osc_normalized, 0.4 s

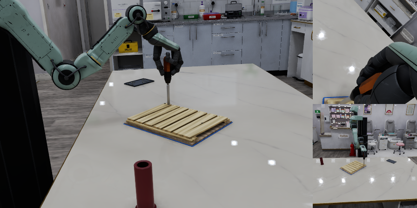R 234 589 167, 1 -2 -100, 27 96 -2, 19, tips 19 37 148, 31 73 149, 8 77 149, -14 51 67. Base. Camera 1287 -96 445, -82 48 -32, 52 85 -5

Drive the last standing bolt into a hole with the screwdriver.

[0.002, -0.004, 0.035, 0.000, 0.000, 0.000, 0.93, 0.000, 0.000, 0.000, 0.000, 0.000, 0.000, 0.000, 0.000, 0.000, 0.000, 0.000, 0.000, 0.000, 0.000, 0.000]
